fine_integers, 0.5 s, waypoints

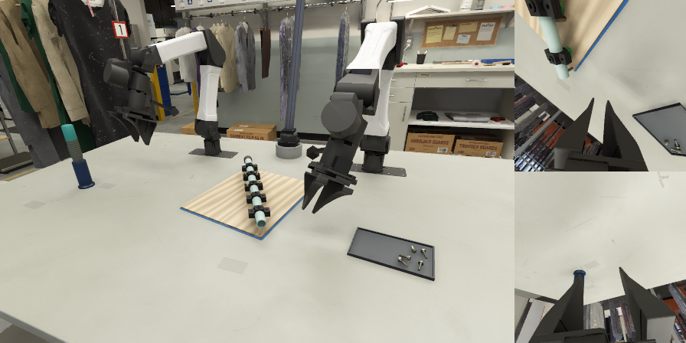R 312 -402 127, 40 -13 -91, 31 95 0, 61. L 464 175 70, 45 -26 -86, -26 88 -40, 21. Camera 971 268 381, -84 -35 -41, -37 93 -4
31225,-40233,12673,4213,26847,-891,6138,46417,17470,6992,-4835,26435,-4846,2090

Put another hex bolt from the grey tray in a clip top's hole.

31230,-40233,12671,4211,26850,-903,6138,47640,27995,5449,-14543,25163,-1745,2100
